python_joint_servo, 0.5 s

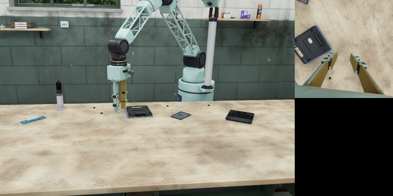R joints -45 43 89 1 48 77, 627 610 98, -1 1 -100, 54 84 0, 56. Torso joints 11. Base. Camera 631 2022 580, -11 -95 -29, -99 11 2
arm.servo_j([-0.790, 0.759, 1.555, 0.021, 0.834, 1.347])
arm.gripper.move(0.056)
torso.move(0.011)
base.move(0.000, 0.000, 0.000)

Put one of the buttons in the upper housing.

arm.servo_j([-0.657, 0.774, 1.569, 0.006, 0.798, 1.328])
